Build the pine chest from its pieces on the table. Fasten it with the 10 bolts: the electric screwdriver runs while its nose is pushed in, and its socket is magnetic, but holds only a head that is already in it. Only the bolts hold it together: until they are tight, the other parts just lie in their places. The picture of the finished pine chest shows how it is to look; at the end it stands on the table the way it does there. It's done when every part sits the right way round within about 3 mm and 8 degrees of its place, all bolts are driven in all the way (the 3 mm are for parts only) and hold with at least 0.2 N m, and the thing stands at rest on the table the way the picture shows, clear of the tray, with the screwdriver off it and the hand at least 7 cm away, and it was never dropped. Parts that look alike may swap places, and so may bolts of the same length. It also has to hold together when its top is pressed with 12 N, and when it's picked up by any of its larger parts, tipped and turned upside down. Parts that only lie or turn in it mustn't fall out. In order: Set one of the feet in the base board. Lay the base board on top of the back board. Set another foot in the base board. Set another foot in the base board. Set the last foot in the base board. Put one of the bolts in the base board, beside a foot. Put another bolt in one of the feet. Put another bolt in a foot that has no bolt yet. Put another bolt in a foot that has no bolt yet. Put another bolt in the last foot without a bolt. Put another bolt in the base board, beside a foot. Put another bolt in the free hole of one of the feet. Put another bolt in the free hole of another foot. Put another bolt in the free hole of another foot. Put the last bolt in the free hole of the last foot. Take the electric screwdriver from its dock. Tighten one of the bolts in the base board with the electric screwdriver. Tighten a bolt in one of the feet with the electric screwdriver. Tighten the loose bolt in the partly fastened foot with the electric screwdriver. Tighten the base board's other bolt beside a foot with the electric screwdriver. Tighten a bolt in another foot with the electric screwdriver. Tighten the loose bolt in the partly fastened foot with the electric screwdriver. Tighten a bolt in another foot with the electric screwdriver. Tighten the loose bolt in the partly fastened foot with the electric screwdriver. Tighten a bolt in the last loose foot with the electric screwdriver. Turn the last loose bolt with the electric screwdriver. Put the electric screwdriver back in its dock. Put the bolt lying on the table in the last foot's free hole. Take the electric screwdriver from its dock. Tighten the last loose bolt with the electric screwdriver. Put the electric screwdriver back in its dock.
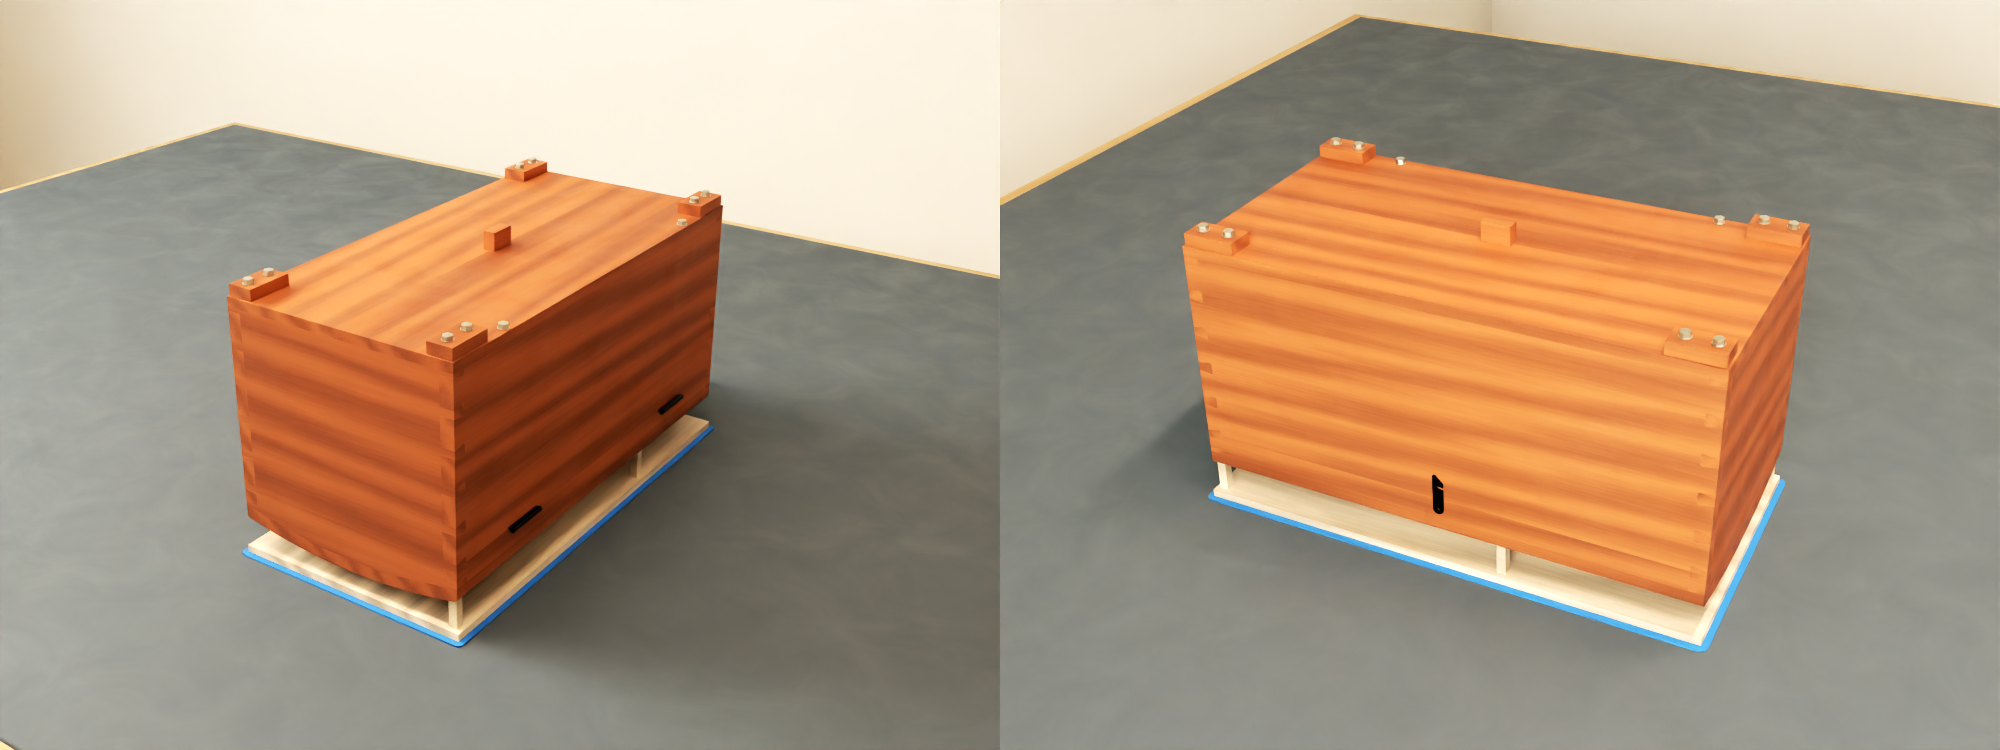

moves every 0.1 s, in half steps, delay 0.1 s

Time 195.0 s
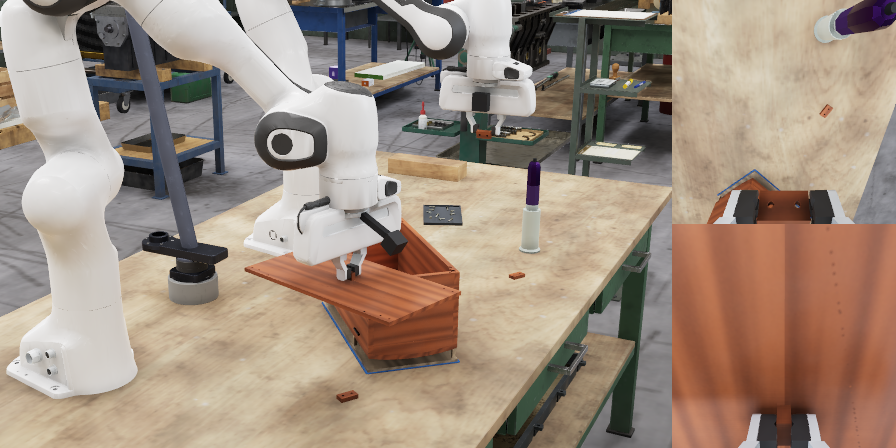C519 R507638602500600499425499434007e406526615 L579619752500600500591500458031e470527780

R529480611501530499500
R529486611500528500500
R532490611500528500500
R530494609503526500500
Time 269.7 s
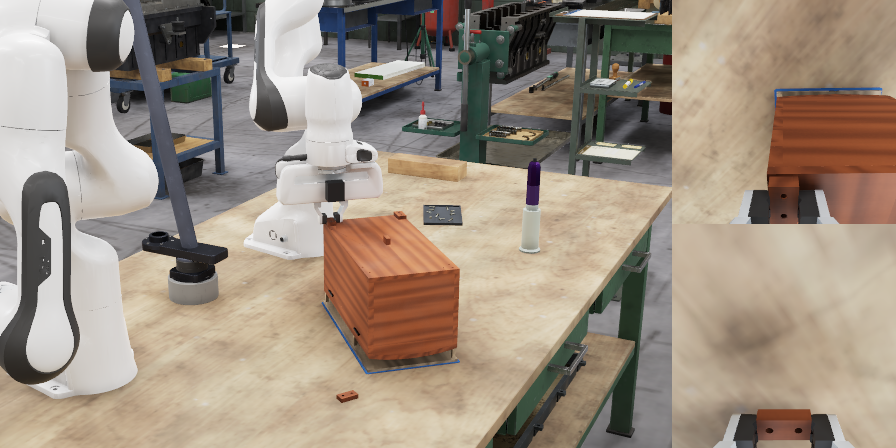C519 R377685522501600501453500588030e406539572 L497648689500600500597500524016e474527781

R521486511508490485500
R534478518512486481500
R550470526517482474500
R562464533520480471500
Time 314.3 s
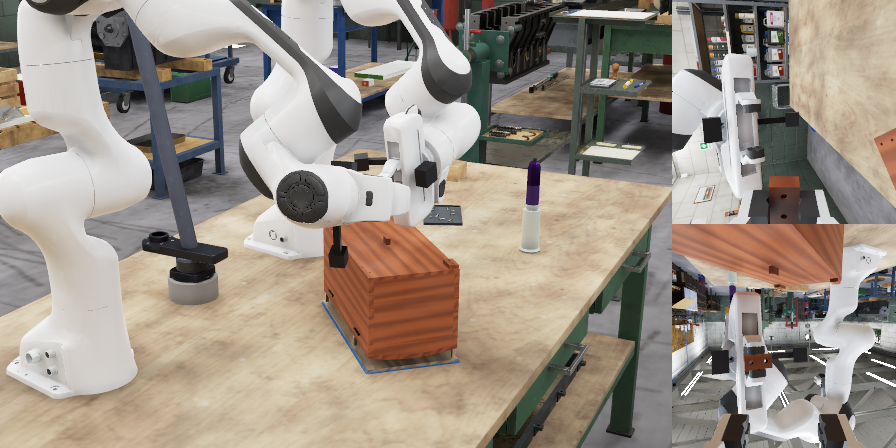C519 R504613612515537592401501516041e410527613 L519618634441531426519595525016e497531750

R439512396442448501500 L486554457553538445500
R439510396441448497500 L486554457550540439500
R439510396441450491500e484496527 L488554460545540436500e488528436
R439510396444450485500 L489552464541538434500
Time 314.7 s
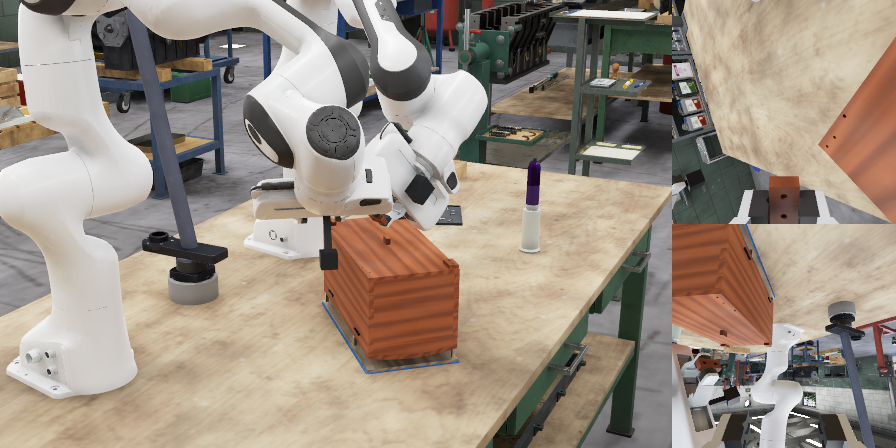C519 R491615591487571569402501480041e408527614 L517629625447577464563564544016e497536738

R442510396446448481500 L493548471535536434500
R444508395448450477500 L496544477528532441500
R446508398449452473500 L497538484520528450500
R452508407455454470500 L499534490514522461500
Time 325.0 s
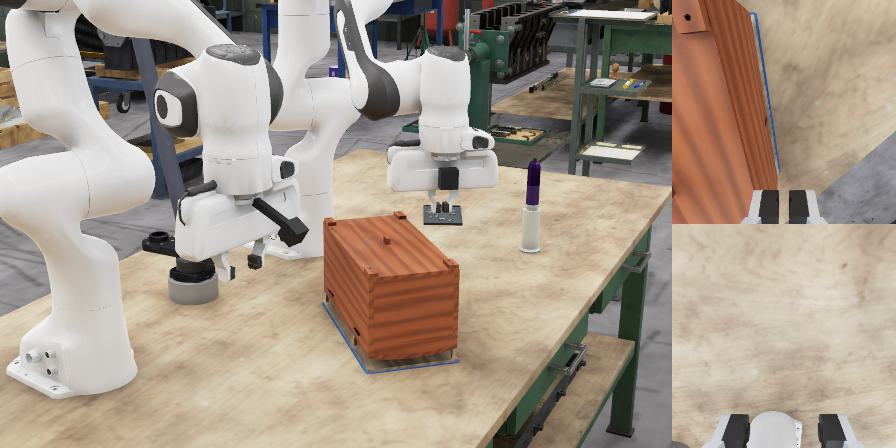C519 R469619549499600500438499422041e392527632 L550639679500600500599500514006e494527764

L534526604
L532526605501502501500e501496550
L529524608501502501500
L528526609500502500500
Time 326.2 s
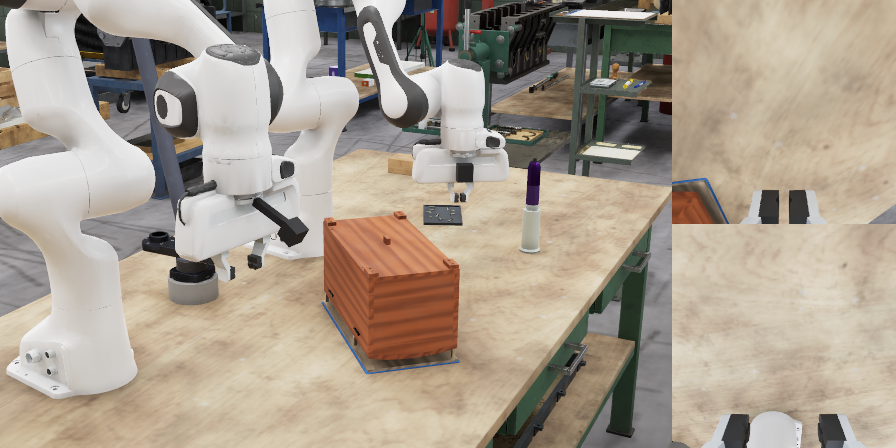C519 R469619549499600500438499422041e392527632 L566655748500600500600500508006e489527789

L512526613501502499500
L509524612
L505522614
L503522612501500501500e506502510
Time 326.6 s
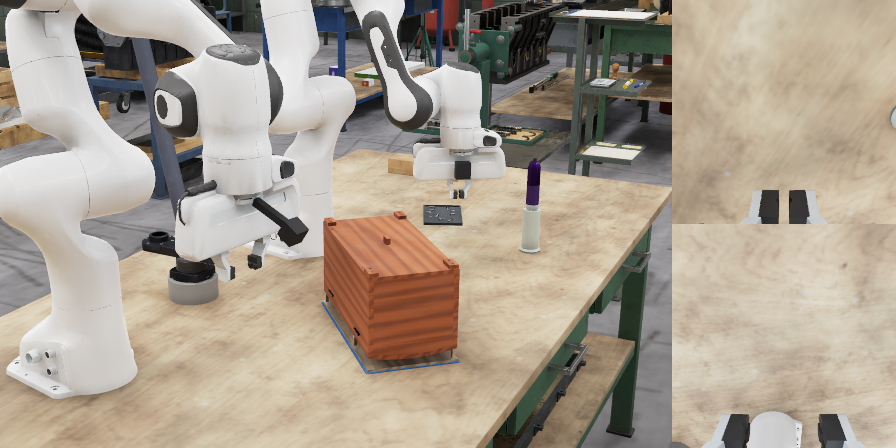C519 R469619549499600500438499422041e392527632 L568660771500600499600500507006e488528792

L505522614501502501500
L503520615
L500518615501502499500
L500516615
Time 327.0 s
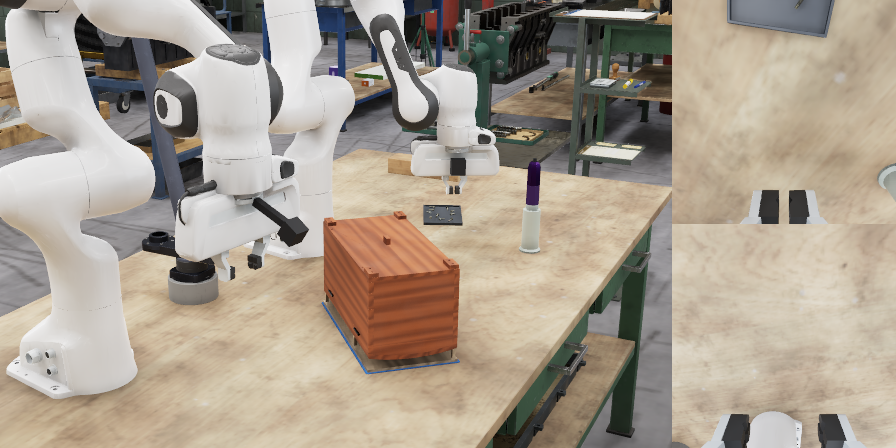C519 R469619549499600500438499422041e392527632 L568664795500600499600501505006e492528793

L501516609503500500500
L499512584503500500500
L501508558
L503504546
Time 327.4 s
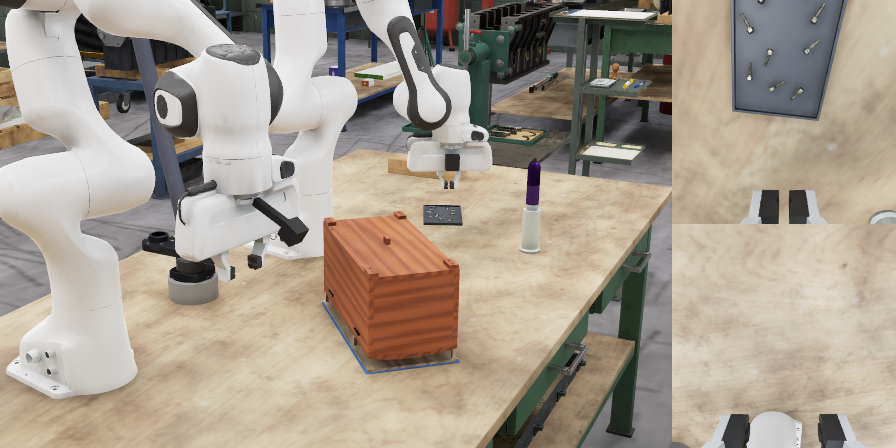C519 R469619549499600499438499422041e392527632 L567667813500600498600500504006e499528788

L505504541
L502508541503502500500
L499514547
L498512555
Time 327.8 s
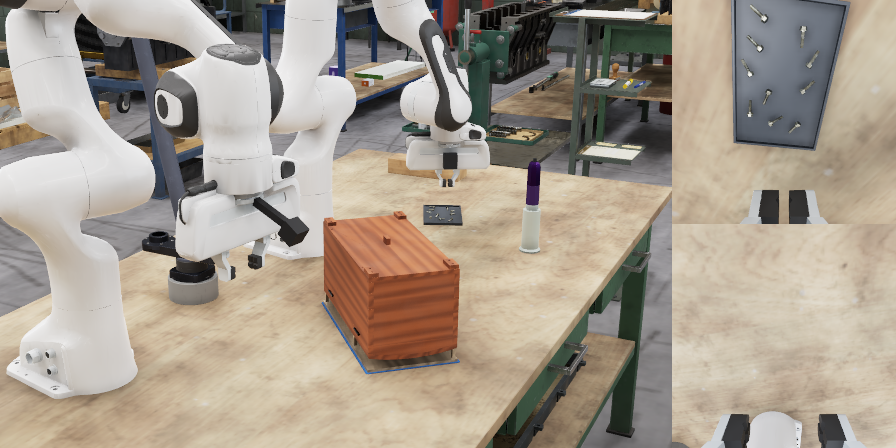C519 R469619549499600499438499422041e392527632 L567669822500600500600500503006e510530777

R500500500 L496512547
L497510532
L501506516
L500504506
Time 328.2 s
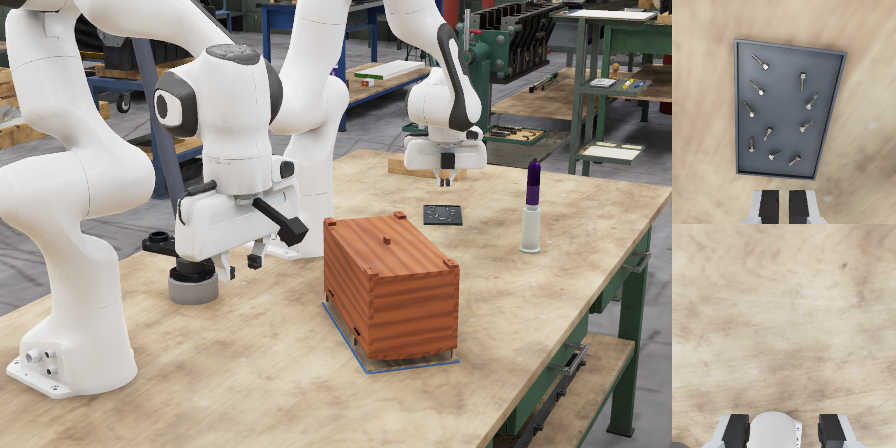C519 R469619549499600500438499422041e392527632 L567671829500600500600500503006e517533776

hold
hold
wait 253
L499502499500502500500
L499506496500506500500
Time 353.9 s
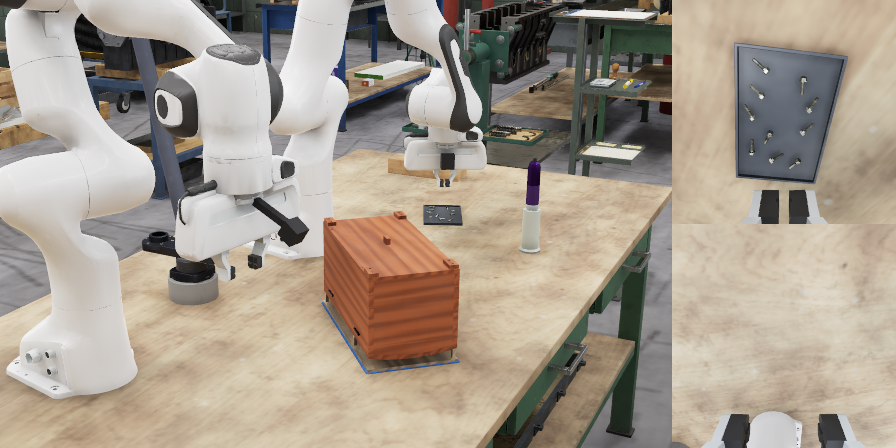C519 R469619549499600500438499422041e392527632 L567671830500600500600500503006e517533776

L498510491500514500500
L498514489500524500500
L497518484500536500500
L494524481500548500500e517508498
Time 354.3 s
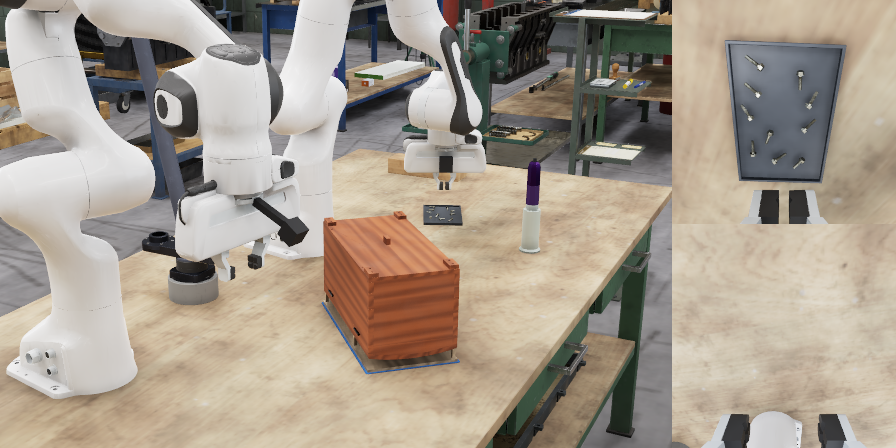C519 R469619549499600500438499422041e392527632 L566673828500600500599500489006e519534776

L496528480500556500500
L496530480500560500500
L497526481500558500500
L498522486500552500500
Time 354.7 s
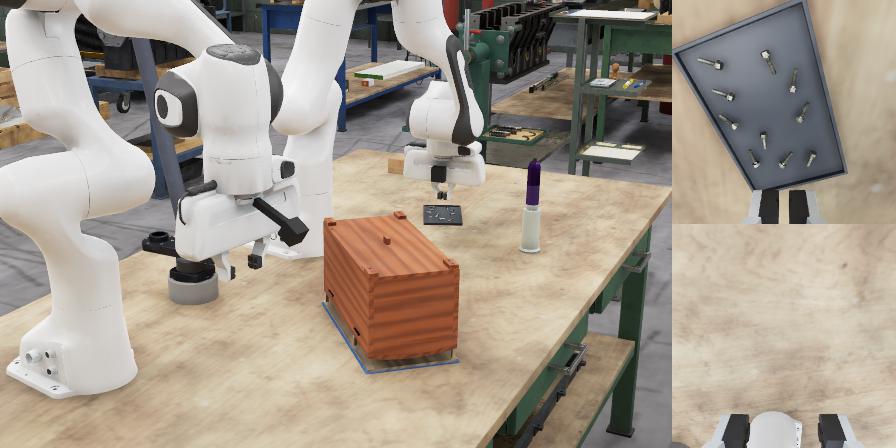C519 R469619549499600500438499422041e392527632 L565679823500600500586500450006e523536777

L499520490500542500500
L498516494500528500500
L499512496500516500500
L499508499500508500500
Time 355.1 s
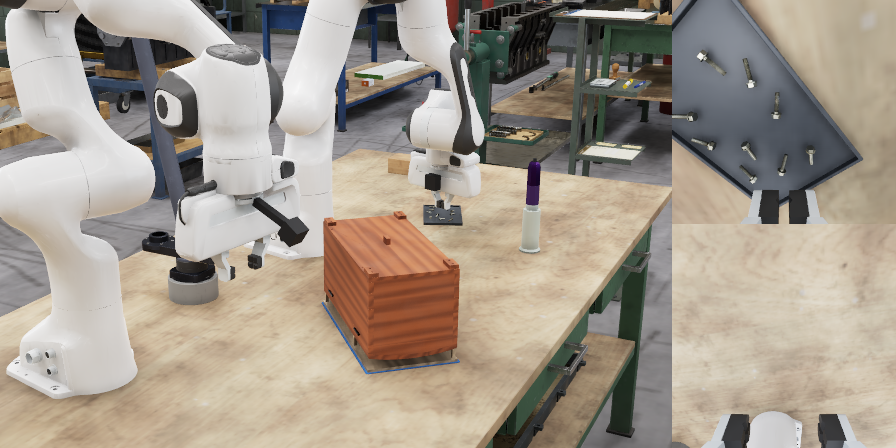C519 R469619549499600500438499422041e392527632 L565683821500600500569500428006e526538779

Le501502510
hold
hold
hold
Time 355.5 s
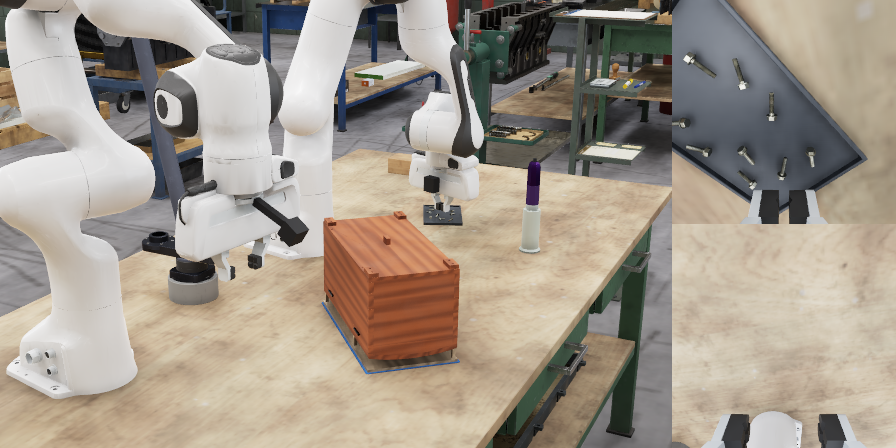C519 R469619549499600500438499422041e392527632 L565684821500600500568500426006e526538780

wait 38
L501504501
L505510503
L507516507e515512516
L508520509
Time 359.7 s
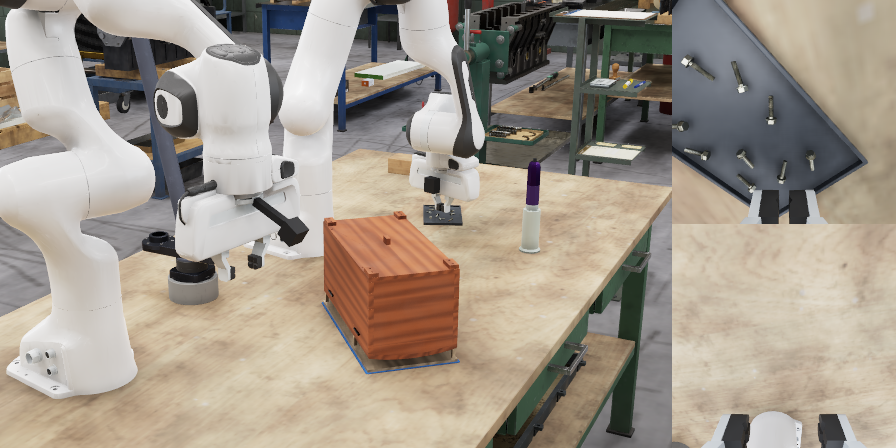C519 R469619549499600500438499422041e392527632 L566685822500600500568500426006e528539781

L507520507
L505518503e513512521
L501512501
L501508501
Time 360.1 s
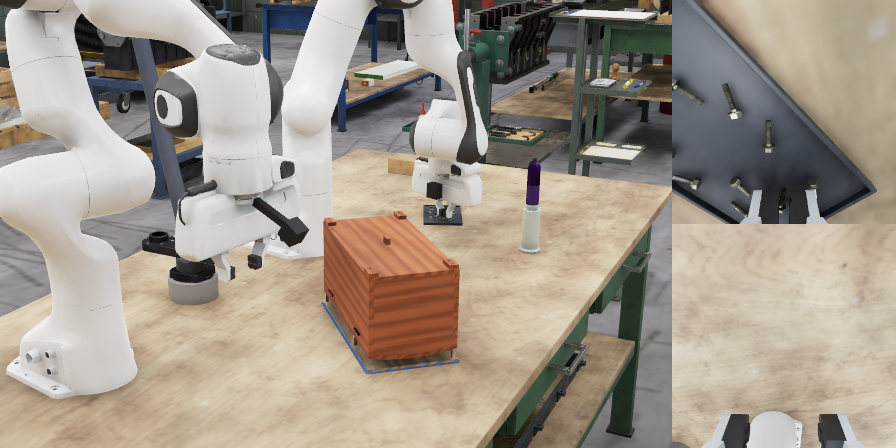C519 R469619549499600500438499422041e392527632 L567689823499600500568501426006e531542785

hold
L499502501e496500514
hold
hold
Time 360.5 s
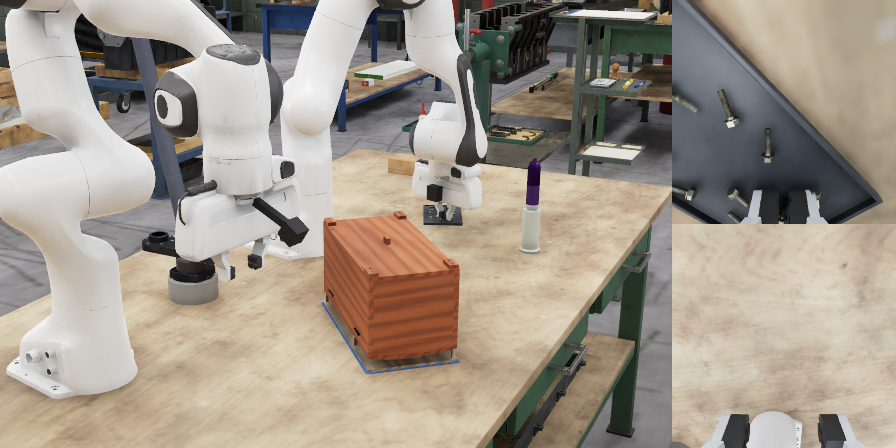C519 R469619549499600500438499422041e392527632 L567690823500600500568500427006e531542787

L501500499e495500510
hold
hold
L500500500
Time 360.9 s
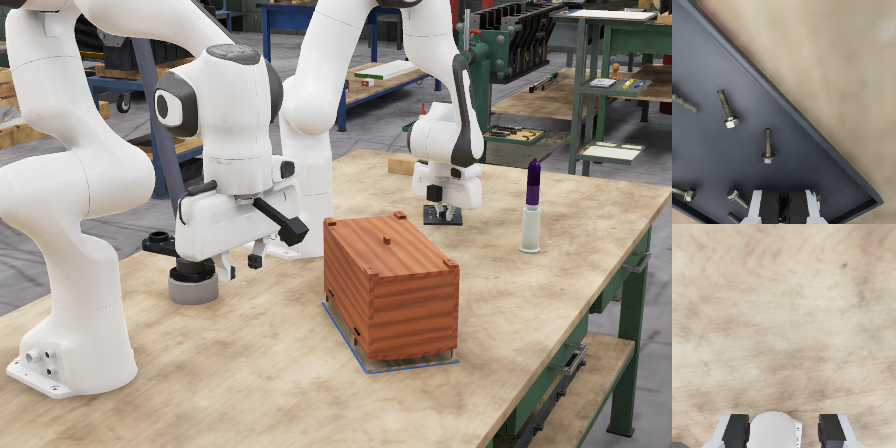C519 R469619549499600500438499422041e392527632 L567690823500600500568500426006e530542788

Le495500512
L500502500
hold
L500502500
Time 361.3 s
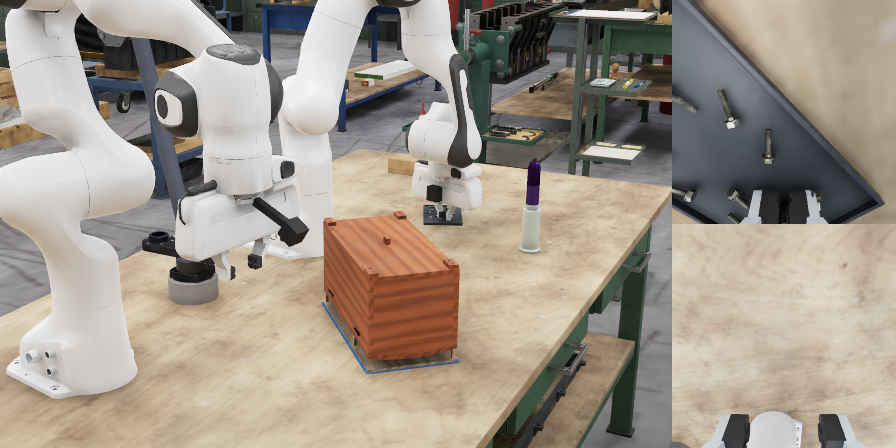C519 R469619549499600500438499422041e392527632 L567690823500600500568500426006e530542790

hold
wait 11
L500502500500500500494
hold
hold
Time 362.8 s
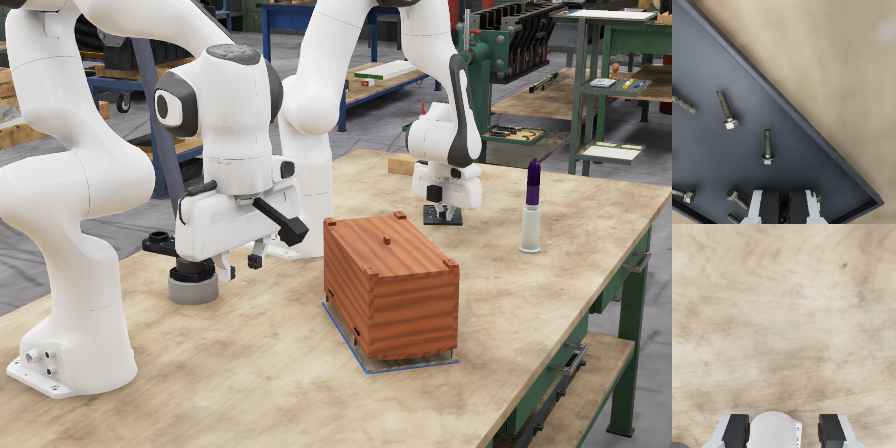C519 R469619549499600500438499422041e392527632 L567690823500600500568500426006e530542790

hold
hold
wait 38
R501500501500500500470
R505500506500494500500 L499500501
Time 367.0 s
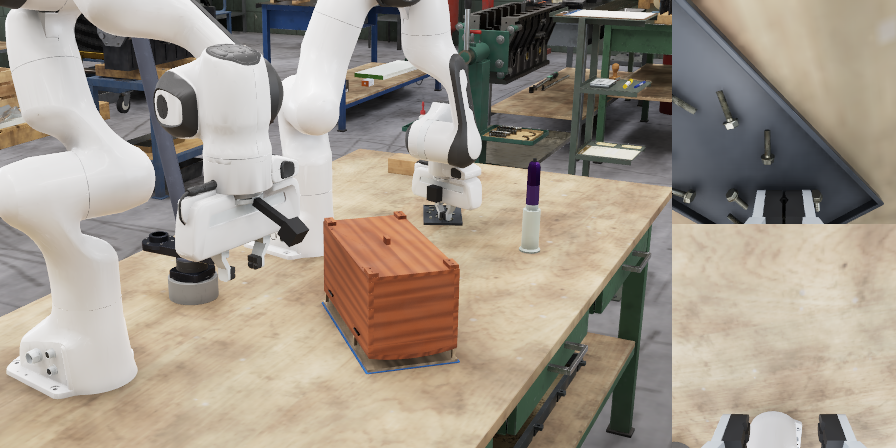C519 R469619550499600500438499422041e392527632 L567690823500600500568500426002e530542790

R511500512501484499500 L499494499
R518500524501470499500 L500486494499498501500
R528502537500458500500 L502478487499496501500
R539502553500442500500 L501472477497494503500
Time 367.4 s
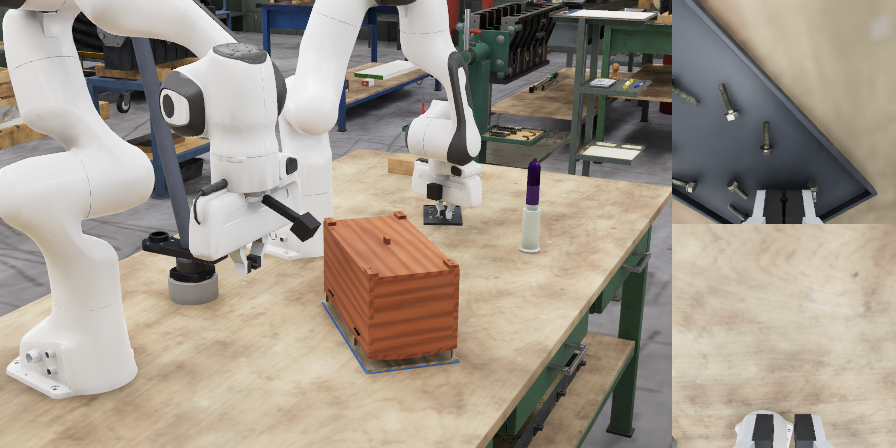C519 R473619554500600500455500411011e391528632 L567688822499600499569500427002e528540788

R549504567500432500500 L502464463497494503500
R558504577500424500500e497500497 L503456446494492505500
R563504583500422500500 L505452434493490507500
R566502589500424500500 L506452420492490509500
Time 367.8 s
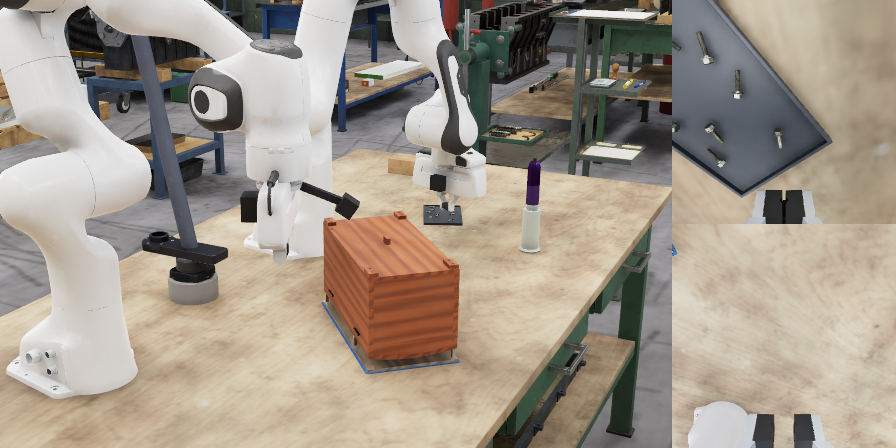C519 R485620570500600499508499400011e390527630 L568679811496600496573500432002e518533781

R567504590501430499500 L507452408490492509500
R570504590501436499500 L507450403488492511500
R570506590501444499500 L507450400485492510500
R570504590501450499500 L506452398484494512500
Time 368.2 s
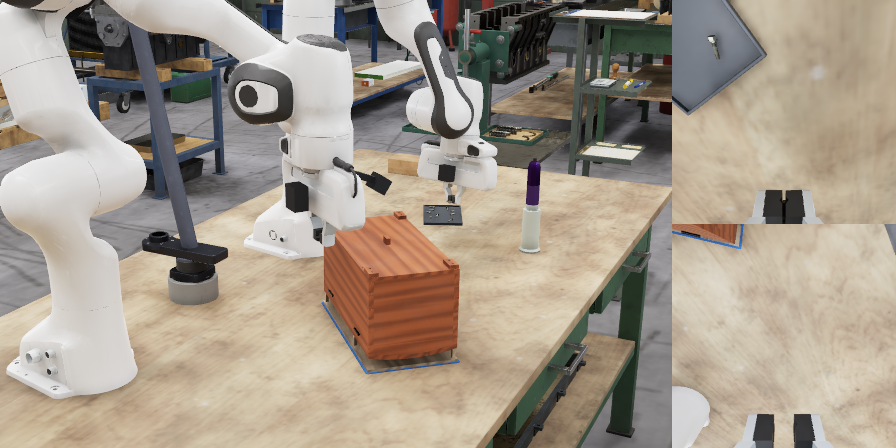C519 R499621589500600499554499416011e394526626 L569669791490599489578501437002e504528779

R568506589500454500500 L506454396484496512500
R568506589500460500500 L506456396482496513500
R567506590501466499500 L506456396481494512500
R567504590501470499500 L508456394479494513500
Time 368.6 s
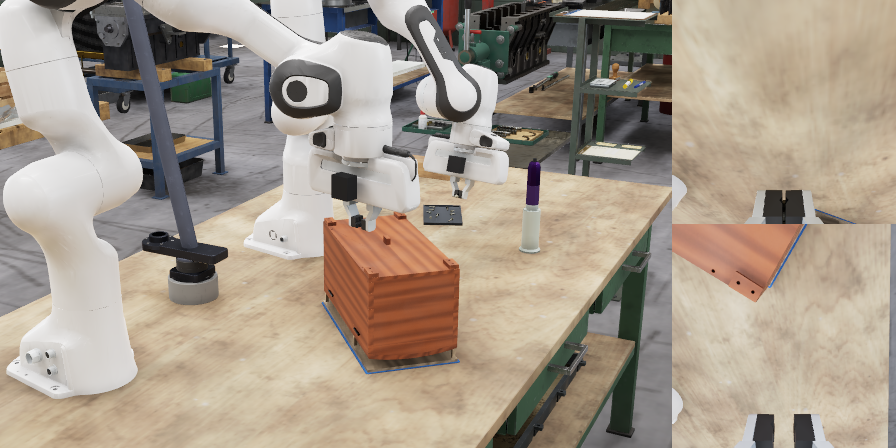C519 R514622608500600499577500436011e404526622 L570660770482596477580501441002e496527778

R570504590501474499500 L509456393479496513500
R571506592501478499500 L509460393478496514500
R568506592501482499500 L509460393476496516500
R568506592501484499500 L508462391474496515500
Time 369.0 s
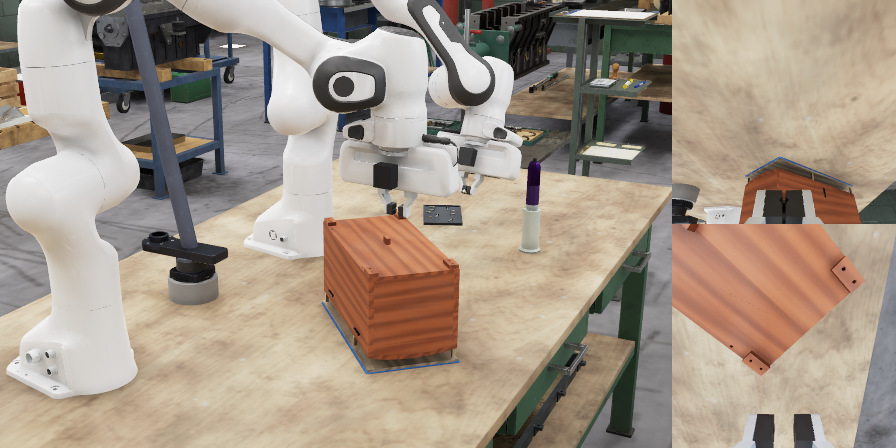C519 R529623627500600500587500451011e417528619 L571651747474589463582501443002e495527776

R570504590501486499500 L509462390472496517500
R570504593500490500500 L509464390471496518500
R571506592499492499500 L509464390469496519500
R571506592500494497500 L508466389465496521500
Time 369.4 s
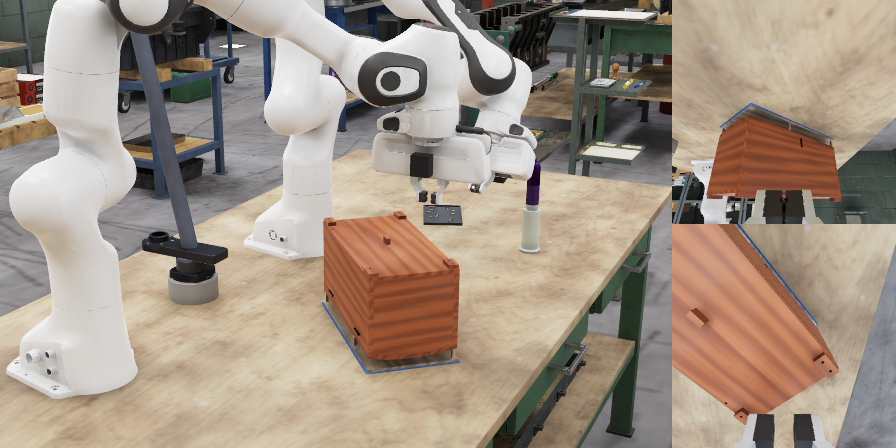C519 R543624647500600499591500458011e434534617 L572643725464577447584501446002e500528771

R570504590501496499500 L507470387459496523500
R568502589501496499500 L506474390453496526500
R568504589 L507478397450494528500
R567506587 L505484407452496527500
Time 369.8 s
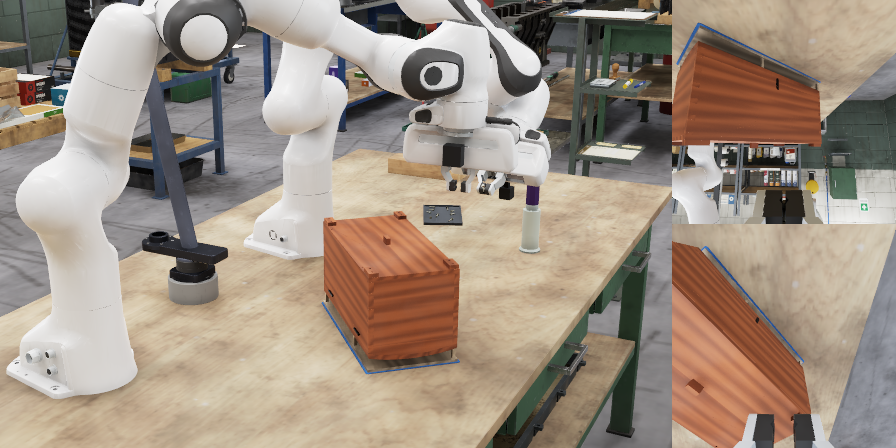C519 R558624666500600500592500461011e451545620 L573637702454550427585501448002e511531764

R562506582 L506492420456496526500
R551508570 L504496435460496522500
R542508556 L501498451468496518500
R533510543 L499500469478498511500
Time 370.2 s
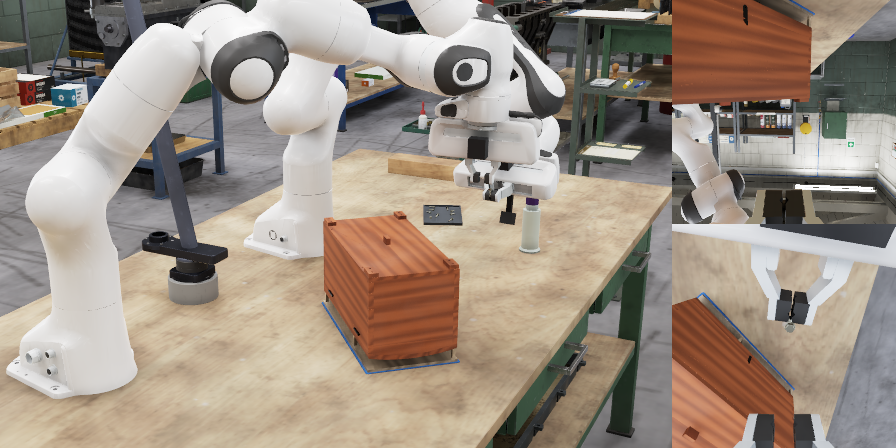C519 R569626681500600500592500461011e463559628 L573636687450521416586501449002e522537758

R525508528 L500502482487498506500
R513506515 L499502490
R505504506
L500500497
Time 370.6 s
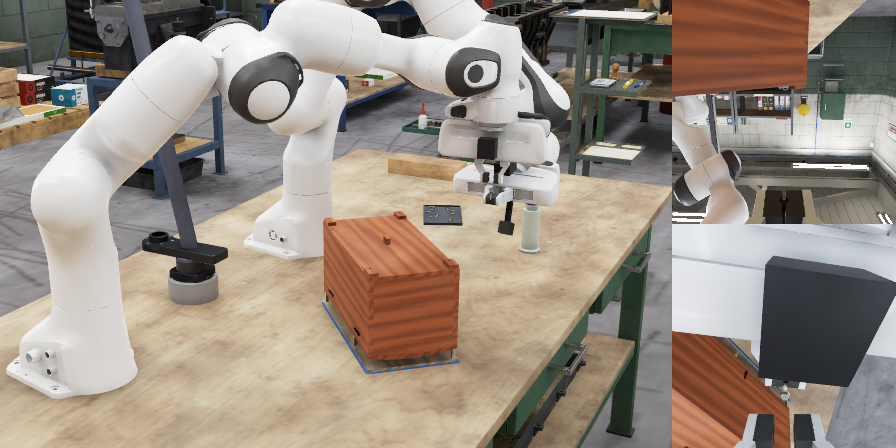C519 R573627685500600500592500461011e466565631 L573636685450515415586500449002e524539757

R500500500500498500500
R500500500
hold
hold
hold
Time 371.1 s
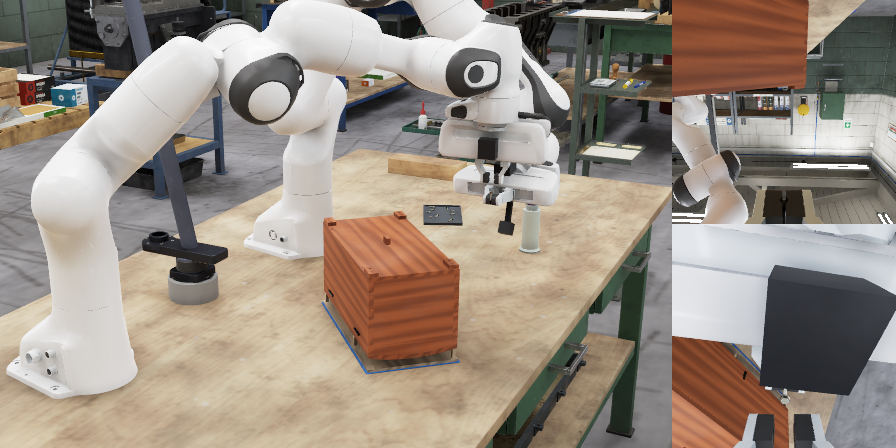C519 R573627685500600500592500462011e466565631 L573636685450515415586500449002e524539757

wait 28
R500502500
R499506499
R500514497
R500518497
R500520497
R500518500
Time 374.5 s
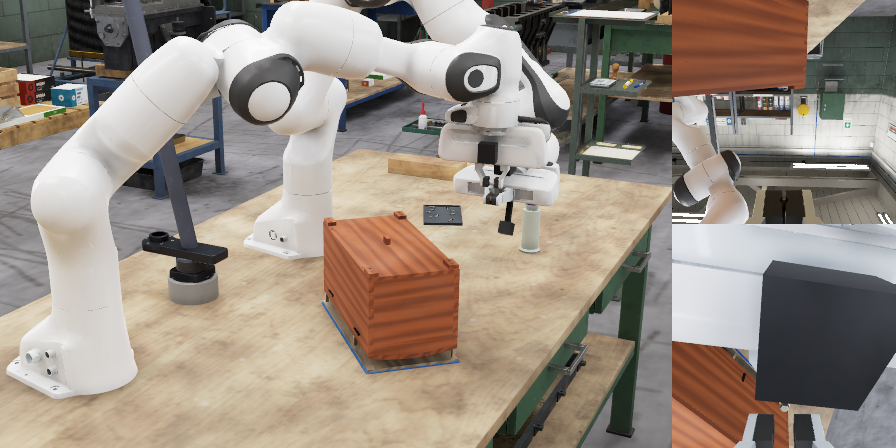C519 R573630685500600500592500462011e466565631 L573636685450515415586500449002e524539757

R500514500
R500508500
R501504499
hold
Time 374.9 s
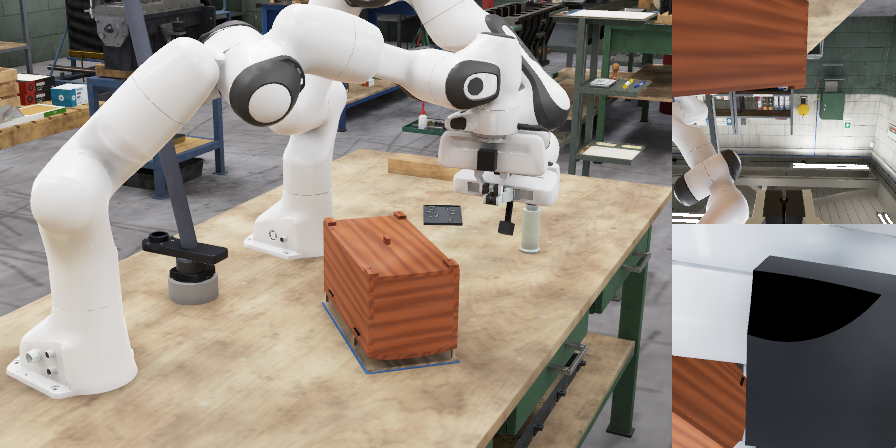C519 R573632685500600500592500462011e466566631 L573636685450515415586500449002e524539757

hold
R500500500500500500488
hold
hold
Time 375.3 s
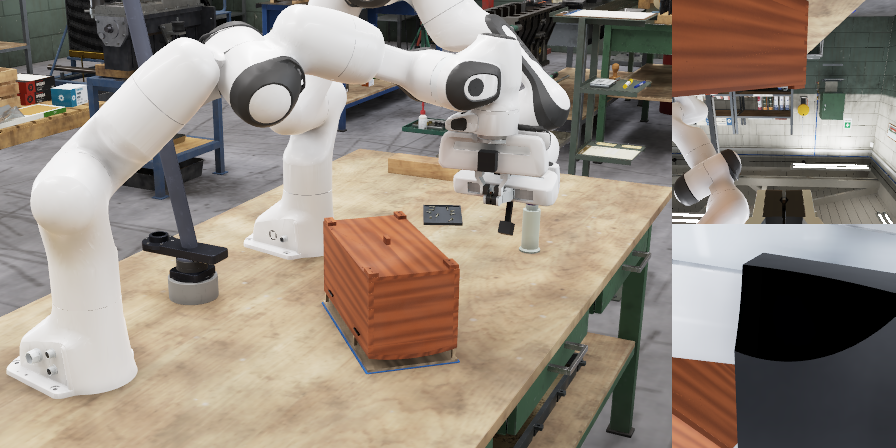C519 R573633685500600500592500462006e466566631 L573636685450515415586500449002e524539757

hold
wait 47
L499500501500500500514
L499500501500500500508
hold
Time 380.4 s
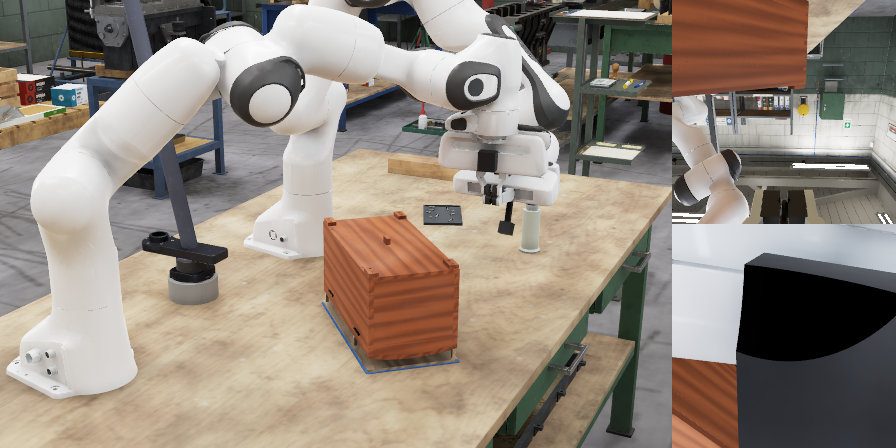C519 R573633684500600500592500462006e467566631 L572636685450515415586500449016e524539757

hold
R499500501
hold
L501500501
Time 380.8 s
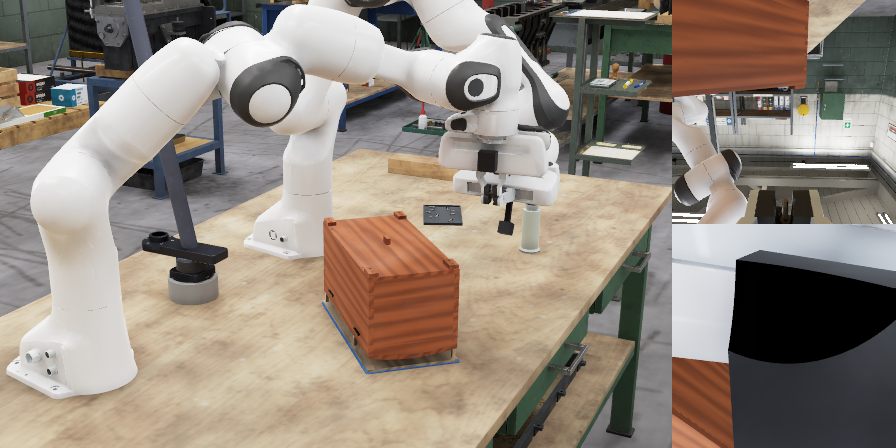C519 R573633685500600500592500462006e466566631 L573636685450515415586500449010e524539757

L503500503
L505500509
R499498499 L506502516501500499500
R496496496 L507504526504500499504
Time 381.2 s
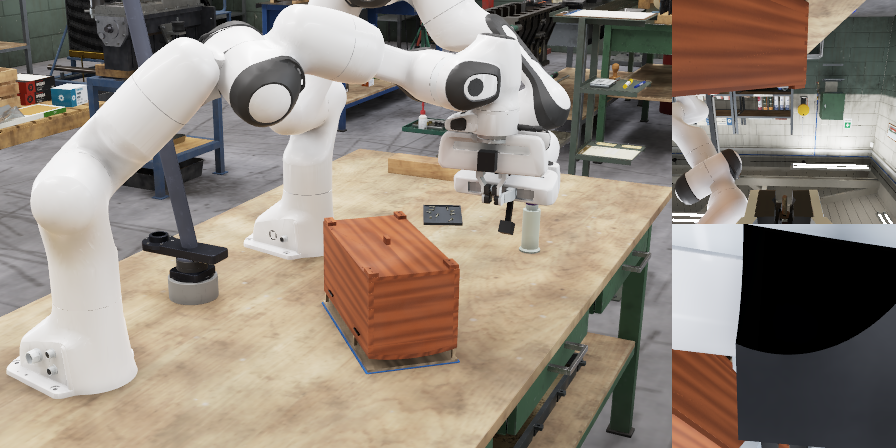C519 R573633685500600500592500462006e466565631 L573636687450516415586500449010e525539758

R492496491 L503506540509500495500
R481496485 L500510554516500491500
R466496477 L493516568522502486500
R451496466500498500500 L486524577528502483497
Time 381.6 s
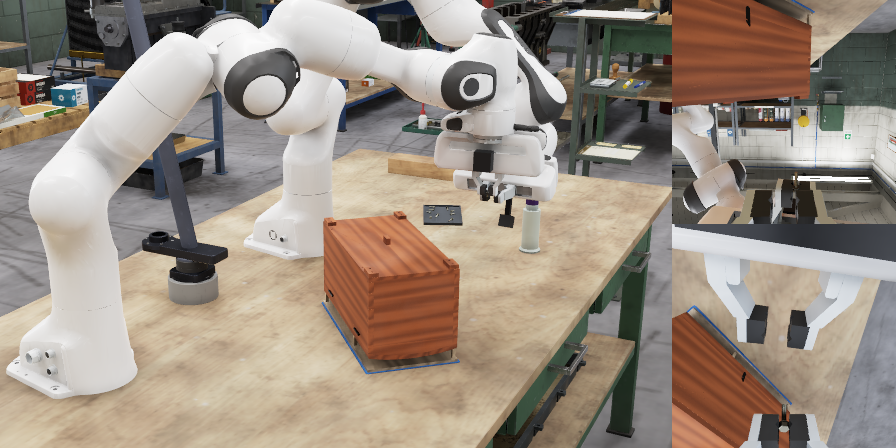C519 R569632681500600500592499462006e463560628 L573639697451527417586500449014e521536761

R437498457500496500500 L476530588534502481500
R424500447500494500500 L473532596537504478500
R413502441501494501500 L473532602538504477500
R409506437501492501500 L475534605541504477500
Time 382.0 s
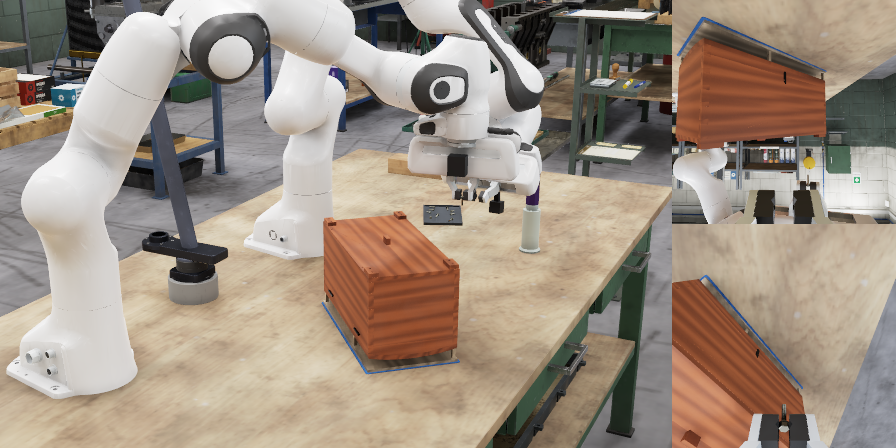C519 R553632671501600500594498466006e450545621 L568645717456553428585500448011e510530768

R409506434500488503500 L478534605541506477500
R409506431500486503500 L478534605538506477500
R411504430500482503500 L481534605535506477500
R412504425500478503500 L485536607535506477500
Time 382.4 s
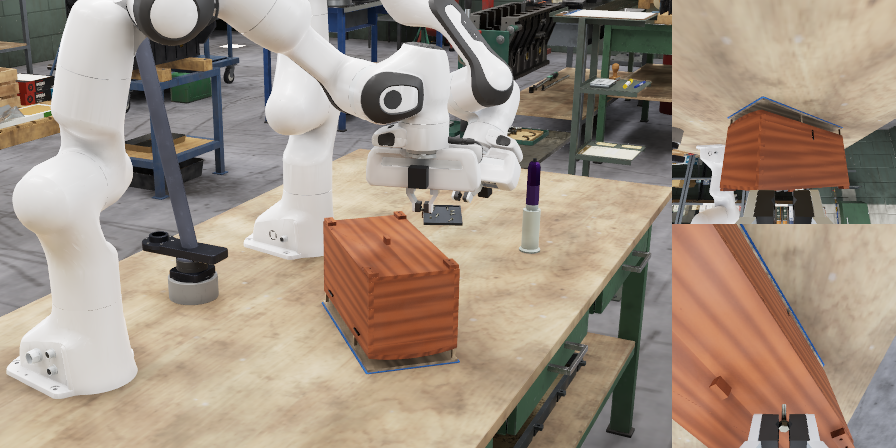C519 R534634657501600500597499476006e432533619 L564652740465577446584500445011e499527774

R417508424500472503500 L488534607534506478500
R425512422501466501500 L491532607532506479500
R436516425500456500500 L494534607531508481500
R449520433499450501500 L497534607528508480500
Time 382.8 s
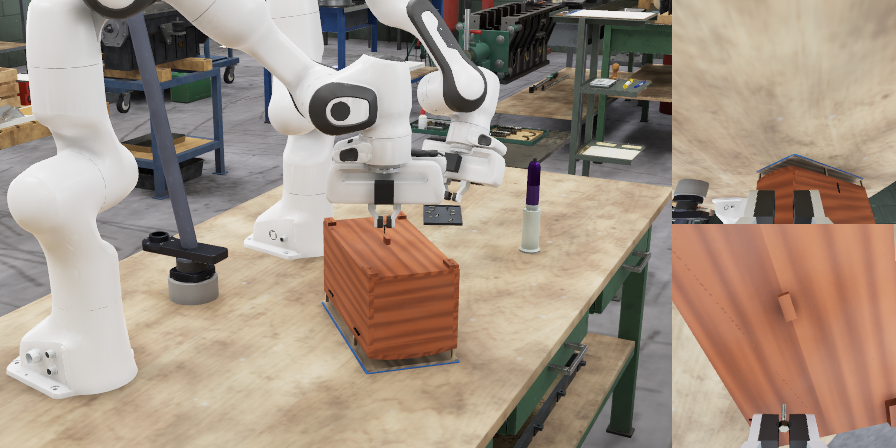C519 R518636641501600500600499502006e415528622 L562659762476591466581500441011e494527778

R461524444499448501500 L499536608527508482500
R474524456499452501500 L504536606525508483500
R485522471499460501500 L505536605524508484500
R493518483499470501500 L509534607521508484500
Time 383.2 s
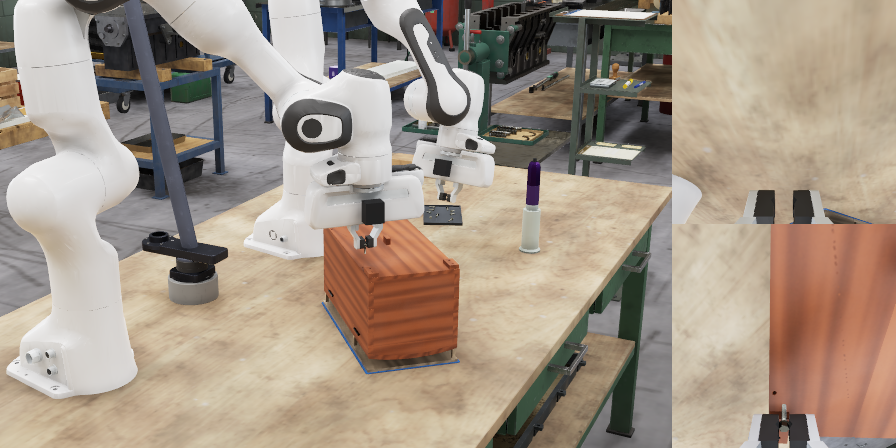C519 R512641631501600500593499536006e412527622 L563667785486597483577500436011e497527780

R498516491500480500500 L512534607519508486500
R500512497 L515534607516508488500
R500508500500498500500 L519534606513508488500
R500504500 L521534605512508489500
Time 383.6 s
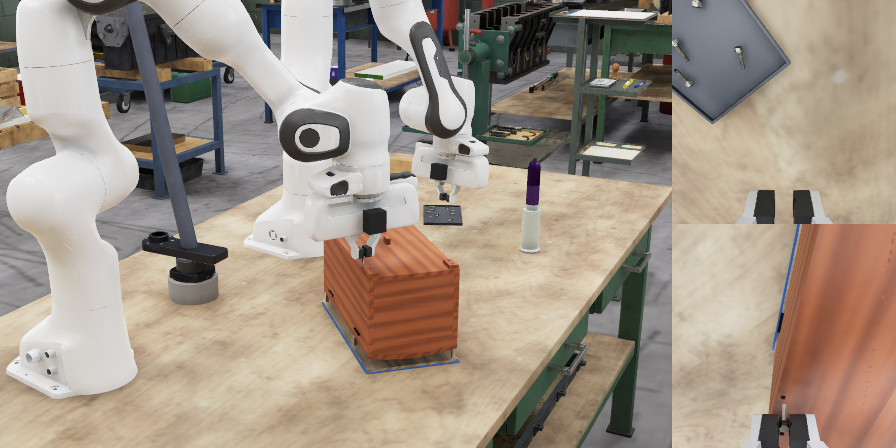C519 R511644630501600500589499545006e413527621 L566673807494600493573499431011e509530781

L523534598509508492500
L523534586509508495500
L521532572507506496500
L516526558504504496500
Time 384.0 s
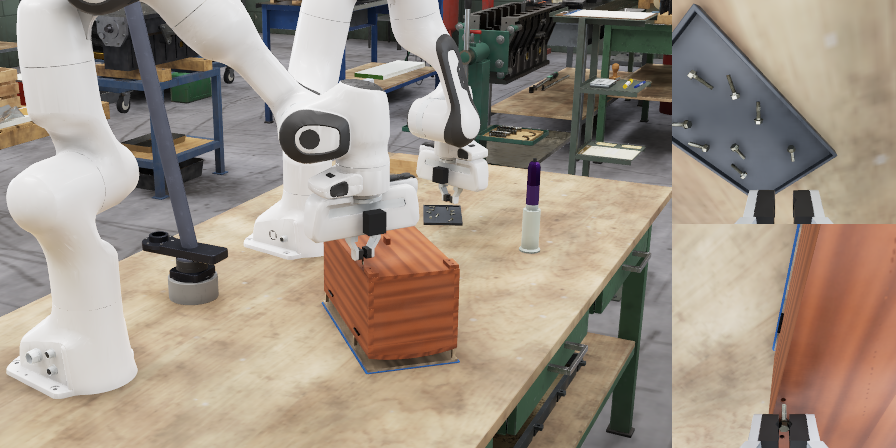C519 R511644630501600500589499545006e413527621 L571680825498600499568500427011e522536785

L512520540503502497500
L508516525501502499500
L505512512
L501506504
